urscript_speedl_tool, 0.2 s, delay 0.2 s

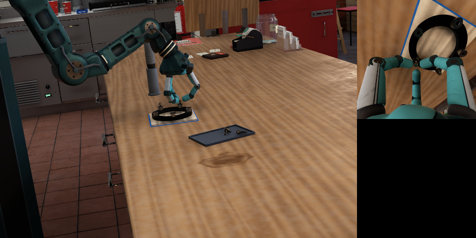R -40 399 1641, 0 100 1, -100 0 1, 18, tips 0 -17 136, 15 8 136, -15 9 137. Base. Camera 1194, -3 27 96, 99 11 0

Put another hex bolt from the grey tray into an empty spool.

speedl(in_tool([0.173, -0.091, -0.037, 0.01, 0.00, 0.26]), a=5)
rq_move(227)
set_thumb([0.000, 0.005, 0.000])
set_index([0.000, 0.000, 0.000])
set_middle([0.000, 0.000, 0.000])
set_base([0.000, 0.000, 0.00])
